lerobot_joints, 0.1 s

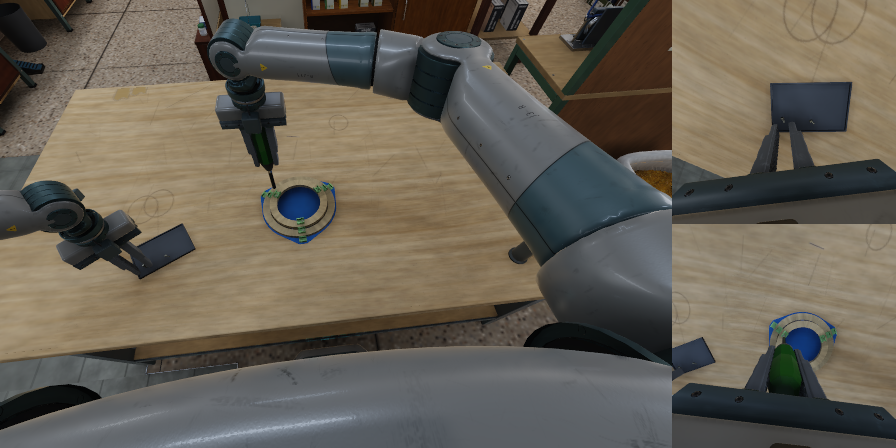R joints 82 1 -88 76 -99 88 -105, 624 107 181, 2 1 -100, 0 -100 -1, 34. L joints 86 70 -123 114 -107 58 85, 446 446 34, -1 0 -100, 59 -81 -1, 19. Torso joints 755. Camera 123 -4 704, 50 -6 -86, -11 -99 0
{"right_j1.pos": 81.9, "right_j2.pos": 1.0, "right_j3.pos": -88.4, "right_j4.pos": 75.7, "right_j5.pos": -99.1, "right_j6.pos": 88.4, "right_j7.pos": -105.4, "right_grip.pos": 26, "left_j1.pos": 86.5, "left_j2.pos": 70.4, "left_j3.pos": -122.7, "left_j4.pos": 113.9, "left_j5.pos": -107.2, "left_j6.pos": 58.2, "left_j7.pos": 84.9, "left_grip.pos": 15, "t1.pos": 755.1}

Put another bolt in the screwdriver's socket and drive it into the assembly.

{"right_j1.pos": 82.5, "right_j2.pos": 1.6, "right_j3.pos": -88.1, "right_j4.pos": 78.5, "right_j5.pos": -98.7, "right_j6.pos": 89.2, "right_j7.pos": -103.2, "right_grip.pos": 18, "left_j1.pos": 89.3, "left_j2.pos": 70.0, "left_j3.pos": -125.7, "left_j4.pos": 114.0, "left_j5.pos": -106.5, "left_j6.pos": 57.5, "left_j7.pos": 80.5, "left_grip.pos": 15, "t1.pos": 751.2}
